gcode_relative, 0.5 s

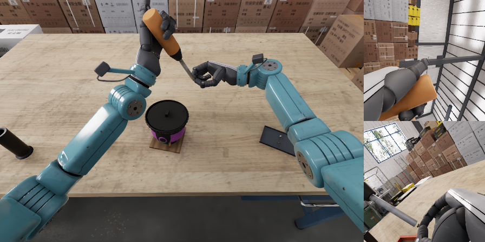R 632 -33 157, -46 86 -22, 88 47 -1, 0, tips 18 39 106, 19 51 108, 6 45 63. L 591 10 367, 0 -69 72, -100 -6 -6, 0, tips 65 -96 78, 20 -30 82, 5 -29 71. Base. Head 0 50. Camera 187 0 500, 64 0 -77, 0 -100 0

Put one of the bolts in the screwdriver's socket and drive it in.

T1 G91 G1 X-1.7 Y3.4 Z7.0
